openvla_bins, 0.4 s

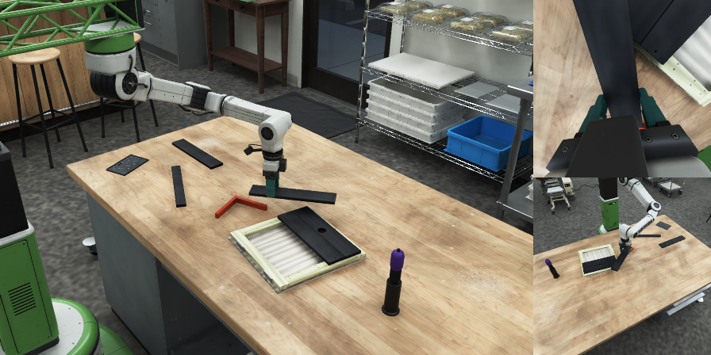R 21 39 1952, 1 87 49, -21 48 -85, 59. Base. Camera 1077, -1 -87 -49

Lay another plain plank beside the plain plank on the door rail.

135 156 87 129 179 157 132 128 128 128
